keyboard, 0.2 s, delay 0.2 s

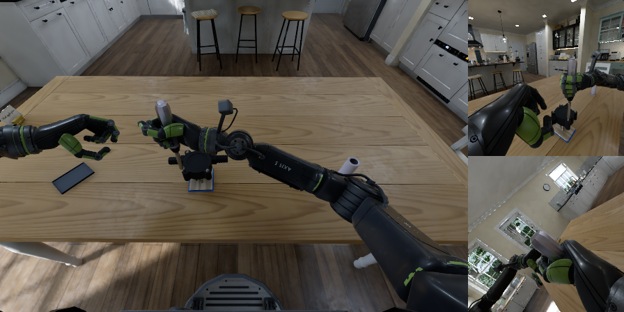R -207 293 296, -87 -2 -49, -49 -6 87, 0, tips 35 65 102, 20 41 66, 5 39 66, -10 34 62, -22 33 58. L -287 337 310, 72 69 -2, -41 39 -83, 5, tips 17 -33 107, 18 -62 108, 6 -43 74, -10 -40 66, -21 -39 60. Base. Head 0 50. Camera 579, 0 77 64, 100 0 0

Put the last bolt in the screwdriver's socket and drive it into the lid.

L> a5 r5 s2 i1 e4 j7
